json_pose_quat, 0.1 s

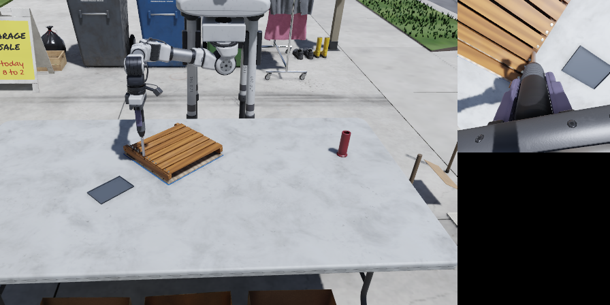R 693 -347 978, 0 0 -100, 100 -4 0, 34. Base. Camera 2082 -106 1727, -84 7 -54, 6 100 2
{"arm": {"position": [0.693, -0.347, 0.978], "rotation": [0.001, 0.722, 0.692, -0.001], "gripper": 0.034}, "base": [0.000, 0.000, 0.000]}

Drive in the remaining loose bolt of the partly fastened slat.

{"arm": {"position": [0.693, -0.348, 0.980], "rotation": [0.000, 0.722, 0.692, -0.002], "gripper": 0.020}}
